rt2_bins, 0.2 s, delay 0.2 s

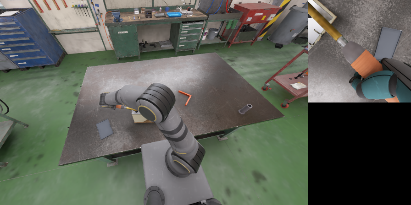R 486 315 980, 90 -13 -41, -32 42 -85, 0, tips 30 55 86, 17 30 60, 5 29 59. Base. Camera 12 145 1543, 58 -12 -81, -20 -98 0

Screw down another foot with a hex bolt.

0 128 128 127 127 129 129 255 128 128 128 128 128 128 128 128 128 128 128 128
